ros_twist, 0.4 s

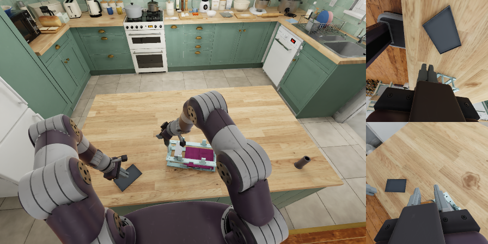R 537 70 260, 39 52 -76, 81 -59 1, 36. L 363 269 154, 0 -34 -94, 100 0 0, 6. Base. Camera 18 -5 963, 64 -6 -76, -9 -100 0

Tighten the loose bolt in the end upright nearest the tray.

right_twist: {linear: {x: 0.000, y: 0.000, z: 0.000}, angular: {x: 0.00, y: 0.00, z: 0.00}}
right_gripper: {position: 0.025}
left_twist: {linear: {x: 0.000, y: 0.000, z: 0.000}, angular: {x: 0.00, y: 0.00, z: 0.00}}
left_gripper: {position: 0.008}
cmd_vel: {linear: {x: 0.000, y: 0.000}, angular: {z: 0.000}}
